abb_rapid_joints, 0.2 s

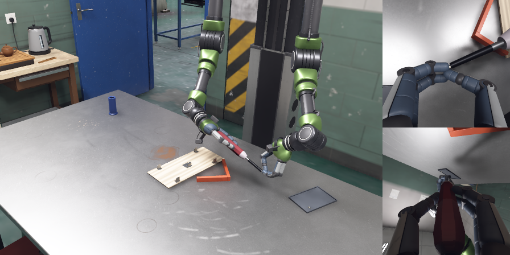R joints -23 5 50 119 -49 98, 406 130 140, -15 89 -44, -84 -35 -41, 19, tips 0 -18 145, 12 19 146, -12 17 146. L joints 36 -3 67 42 -101 17, 379 268 63, 32 -32 -89, -40 -90 18, 0, tips 0 4 128, 12 -4 130, -12 -3 130. Torso joints 827. Base. Camera 1408 800 836, -67 -59 -46, -67 75 2
T_ROB_R: MoveAbsJ [-23.3,4.5,50.2,119.4,-49.4,98.4], vmax, fine, tool0;
T_ROB_R: g_MoveTo 18.8;
T_ROB_R: Set_thumb [0.0,-18.0,144.6];
T_ROB_R: Set_index [11.5,18.6,146.0];
T_ROB_R: Set_middle [-11.5,17.2,145.5];
T_ROB_L: MoveAbsJ [35.8,-2.6,67.0,42.3,-101.2,16.9], vmax, fine, tool0;
T_ROB_L: g_MoveTo 0.0;
T_ROB_L: Set_thumb [0.0,4.2,127.6];
T_ROB_L: Set_index [11.5,-3.9,129.9];
T_ROB_L: Set_middle [-11.5,-3.2,130.1];
Set_torso [826.7];
Set_base [0.0,0.0,0.0];

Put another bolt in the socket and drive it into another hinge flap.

T_ROB_R: MoveAbsJ [-23.2,4.8,49.8,119.5,-49.7,98.3], vmax, fine, tool0;
T_ROB_R: g_MoveTo 3.9;
T_ROB_R: Set_thumb [0.0,0.4,137.3];
T_ROB_R: Set_index [11.5,0.7,139.1];
T_ROB_R: Set_middle [-11.5,1.6,138.9];
T_ROB_L: Set_thumb [0.0,2.2,126.6];
T_ROB_L: Set_index [11.5,-2.4,128.3];
T_ROB_L: Set_middle [-11.5,-1.2,129.1];
Set_base [-0.1,-0.2,0.0];
